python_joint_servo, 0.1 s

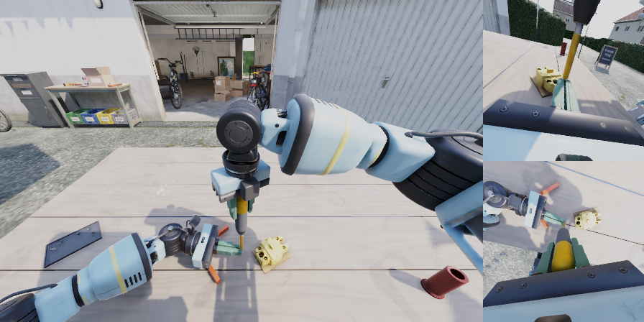R joints 125 13 -84 96 99 -97 55, 456 1 256, 0 0 -100, 47 -88 0, 31. L joints 68 34 -66 86 -35 51 -101, 457 10 73, -13 -99 -5, -99 13 0, 2. Torso joints 400. Base. Camera 205 0 563, 83 0 -56, 0 -100 0
right.servo_j([2.188, 0.228, -1.461, 1.667, 1.724, -1.698, 0.962])
right.gripper.move(0.031)
left.servo_j([1.180, 0.597, -1.158, 1.498, -0.604, 0.890, -1.757])
left.gripper.move(0.002)
torso.move(0.400)
base.move(0.000, 0.000, 0.000)

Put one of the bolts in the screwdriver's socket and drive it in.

right.servo_j([2.183, 0.229, -1.466, 1.672, 1.716, -1.692, 0.964])
right.gripper.move(0.000)
left.servo_j([1.179, 0.596, -1.154, 1.500, -0.599, 0.892, -1.759])
left.gripper.move(0.000)
